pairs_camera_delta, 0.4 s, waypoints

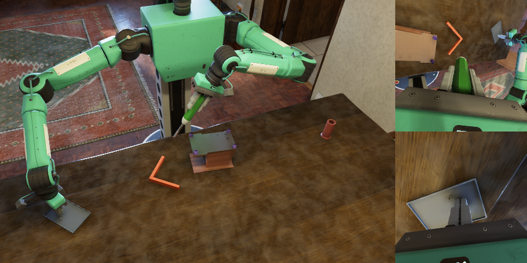R -526 302 1210, -2 70 71, -78 -45 42, 2. L -9 -89 1142, -50 69 52, -82 -20 -53, 29. Camera 1096, 2 -71 -71

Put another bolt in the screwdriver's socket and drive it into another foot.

R: position x=+105 y=-95 z=-19 rotation rx=+4.7 ry=+16.2 rz=-2.2 grip=-1 | L: position x=+0 y=-1 z=-1 rotation rx=+0.0 ry=-0.1 rz=+0.1 grip=-28
